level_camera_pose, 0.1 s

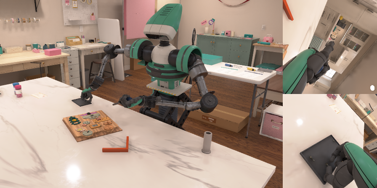R -408 707 1781, -5 100 3, -86 -5 50, 3, tips 17 34 106, 18 60 107, 7 43 74, -10 40 66, -21 39 60. L -99 439 1253, -65 -74 -14, 46 -54 70, 0, tips 64 -96 79, 22 -37 73, 5 -36 74, -11 -29 66, -28 -38 71. Base. Camera 713, 1 34 94, 100 -2 0
R398677695495600503414495550003t500500500i500500500m500500500r500500500l500500500 L475610563435426486546446570000t500500500i500500500m500500500r500500500l500500500 B500500500

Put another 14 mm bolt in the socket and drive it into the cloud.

R398678695495600503414495550003t500501500 Lt499500500i500499494m500498494r500498495l500499498
